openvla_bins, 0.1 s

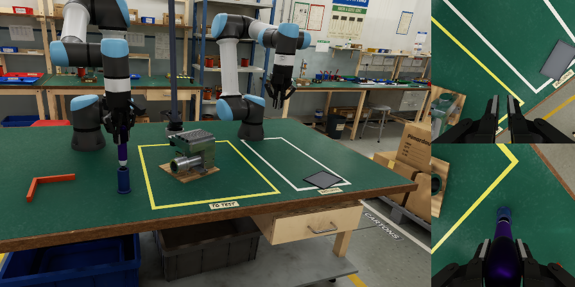R -306 -25 945, -5 93 36, -44 31 -84, 34. L 253 -165 1171, -6 93 36, 90 21 -39, 11. Camera 544, 7 -93 -36

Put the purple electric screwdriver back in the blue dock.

128 133 131 128 128 128 3 128 128 128 128 128 128 33
